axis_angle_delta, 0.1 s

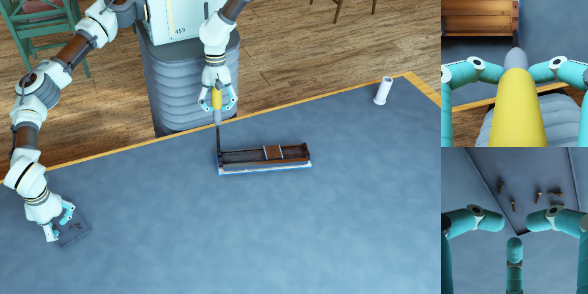R 523 -563 41, 0 0 -100, 58 81 0, 25, tips 0 -20 133, 18 11 133, -18 10 133. L 361 -11 179, 27 -7 -96, 24 -96 14, 24, tips 0 24 132, 18 -9 132, -15 -8 132. Base. Camera 1218 -331 986, -63 24 -73, 36 93 0

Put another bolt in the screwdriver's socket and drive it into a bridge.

right position: 0.0 0.0 0.0; gripper: 2.5; thumb: 0.0 0.0 0.0; index: 0.0 0.0 0.0; middle: 0.0 0.0 0.0
left position: 0.1 0.2 -0.1; gripper: 0.9; thumb: 0.1 -1.6 -1.1; index: -1.9 1.8 -2.1; middle: 0.8 0.7 -0.5
base: 0.0 0.0 0.0
